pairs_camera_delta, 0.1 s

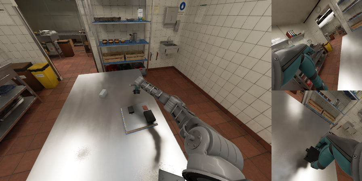R 9 5 1003, 0 76 65, -7 -65 76, 43, tips 15 16 124, 24 74 126, 6 74 125, -10 43 56. L -472 386 154, -36 43 83, 61 78 -13, 96, tips 15 21 119, 21 -113 121, 4 -115 121, -13 -115 117. Base. Head -65 40. Camera 1499, 0 -76 -65

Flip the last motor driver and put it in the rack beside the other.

R: position x=+5 y=-11 z=-39 rotation rx=+0.2 ry=-1.3 rz=-0.7 grip=-15 thumb thumb_x=+2 thumb_y=+25 thumb_z=-5 index index_x=-1 index_y=-12 index_z=-3 middle middle_x=+0 middle_y=-13 middle_z=-4 ring ring_x=+0 ring_y=+0 ring_z=+0 | L: position x=+0 y=+0 z=+0 thumb thumb_x=+0 thumb_y=+0 thumb_z=+0 index index_x=+0 index_y=-4 index_z=-3 middle middle_x=+0 middle_y=+1 middle_z=+0 ring ring_x=+0 ring_y=+1 ring_z=+0
